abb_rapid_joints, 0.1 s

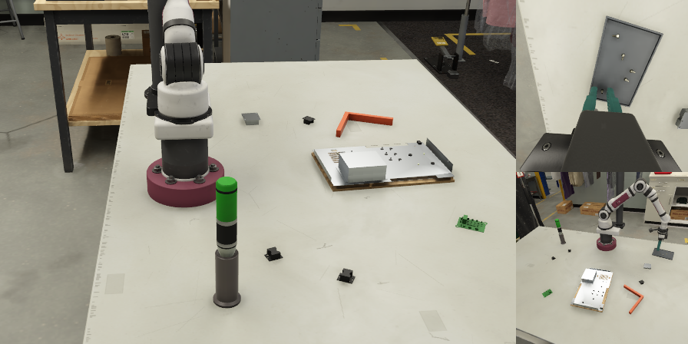R joints -94 45 99 -11 42 -7, -30 419 787, 0 -1 -100, 100 0 0, 18. Camera 1 -1324 1496, 11 88 -47, 99 -11 2
MoveAbsJ [-94.0,45.2,99.1,-10.6,41.7,-7.1], vmax, fine, tool0;
g_MoveTo 18.2;

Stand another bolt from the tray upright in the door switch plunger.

MoveAbsJ [-94.0,45.3,99.0,-10.6,41.6,-7.1], vmax, fine, tool0;
g_MoveTo 11.2;
